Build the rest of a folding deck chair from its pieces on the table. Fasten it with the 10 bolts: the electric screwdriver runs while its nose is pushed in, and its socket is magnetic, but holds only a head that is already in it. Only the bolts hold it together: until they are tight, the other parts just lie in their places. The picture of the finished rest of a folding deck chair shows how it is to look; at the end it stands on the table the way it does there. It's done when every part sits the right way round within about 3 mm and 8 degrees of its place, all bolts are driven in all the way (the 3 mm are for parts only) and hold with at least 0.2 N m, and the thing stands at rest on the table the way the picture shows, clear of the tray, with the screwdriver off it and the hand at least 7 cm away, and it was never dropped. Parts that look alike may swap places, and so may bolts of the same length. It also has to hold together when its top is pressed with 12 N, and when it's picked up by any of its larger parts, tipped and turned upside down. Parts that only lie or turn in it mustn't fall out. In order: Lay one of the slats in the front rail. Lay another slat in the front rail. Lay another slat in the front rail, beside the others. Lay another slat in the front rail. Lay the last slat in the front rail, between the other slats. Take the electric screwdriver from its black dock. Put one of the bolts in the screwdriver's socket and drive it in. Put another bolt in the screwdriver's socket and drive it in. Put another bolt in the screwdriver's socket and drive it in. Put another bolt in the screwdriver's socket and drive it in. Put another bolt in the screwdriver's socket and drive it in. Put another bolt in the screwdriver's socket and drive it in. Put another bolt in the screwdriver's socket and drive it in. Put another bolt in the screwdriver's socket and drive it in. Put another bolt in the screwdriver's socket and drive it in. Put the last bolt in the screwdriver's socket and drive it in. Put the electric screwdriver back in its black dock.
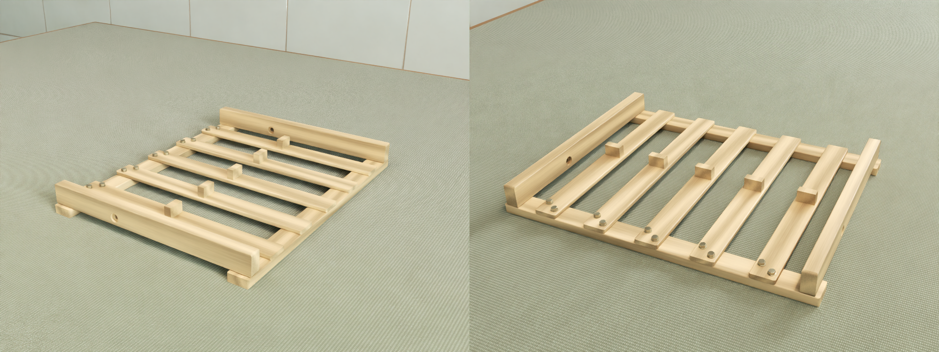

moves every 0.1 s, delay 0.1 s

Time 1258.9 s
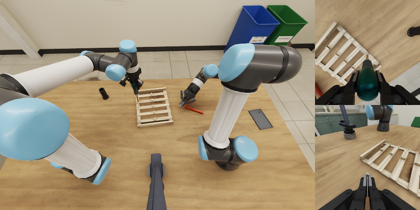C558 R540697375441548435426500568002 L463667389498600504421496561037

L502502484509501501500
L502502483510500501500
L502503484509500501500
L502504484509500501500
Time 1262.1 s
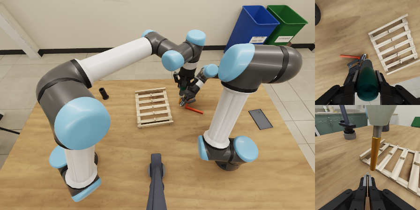C558 R540697375441548435426500568002 L535649375499600498404499529037

hold
hold
hold
hold
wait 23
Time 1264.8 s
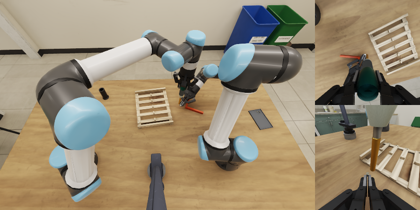C558 R540697375441548435426500568002 L535649375499600498404499529037

hold
hold
hold
hold
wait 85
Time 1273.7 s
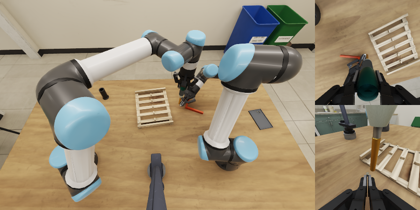C558 R540697375441548435426500568002 L535649375499600498404499529037

hold
hold
hold
hold
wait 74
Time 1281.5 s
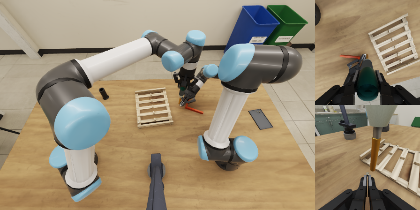C558 R540697375441548435426500568002 L535649375499600498404499529037

hold
hold
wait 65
L502499500499501500500
L504499499499502500500
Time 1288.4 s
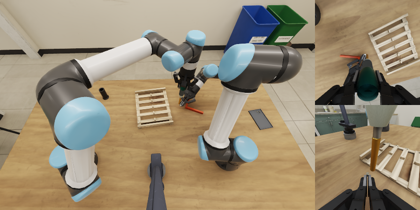C558 R540697375441548435426500568002 L536649375499600498404500530037

L505499498500503500500
L505499498
L504500499500502500500
L502501499
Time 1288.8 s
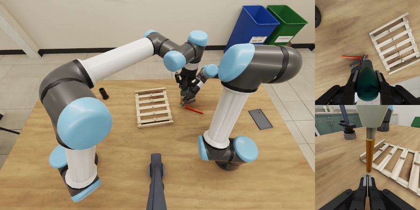C558 R540697375441548435426500567002 L538649374499600498406500533037

L501501499500501500500
L501501499
L500501500
L500501500
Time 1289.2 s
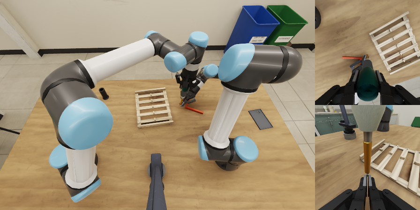C558 R540697375441548435426500568002 L538650374499600498406500534037

hold
hold
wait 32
L500500500
L500501500
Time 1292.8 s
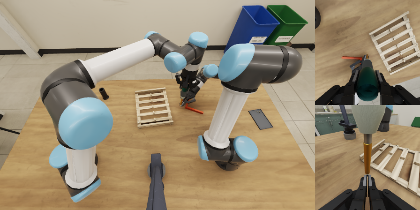C558 R540697375441548435426500568002 L538651374499600498406500534037

hold
L500501500
hold
hold
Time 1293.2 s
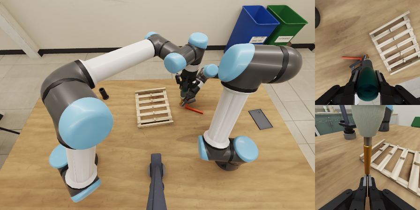C558 R540697375441548435426500567002 L538651374499600498406500534037

L500500500
hold
hold
R500499500 L500500500
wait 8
R500499500499500501500
hold
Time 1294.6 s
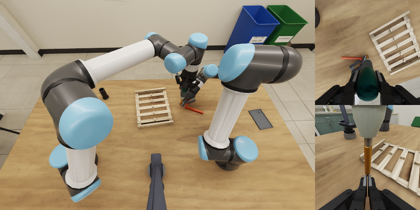C558 R540697375441548435426500567002 L538651374499600498406499534037

hold
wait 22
L500501500500499500500
L500500500500497500500
L499500500500496500500
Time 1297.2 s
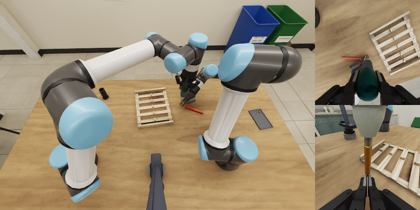C558 R540697375441548435426500567002 L538651374499600498406499534037

L499499500500495500500
L500499500500495500500
L500500500500495500500
L500500500500498500500
